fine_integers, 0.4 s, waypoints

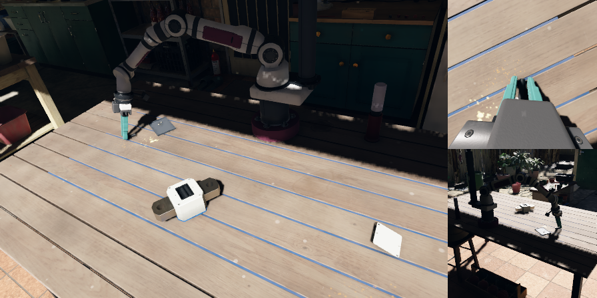R 275 -512 22, 27 -15 -95, -51 -86 -1, 20. Camera 872 454 650, -63 -51 -59, -54 83 -14
27451,-51214,2170,29248,-7964,4610,2007

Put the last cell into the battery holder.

27598,-51244,1666,29245,-7966,4600,2007
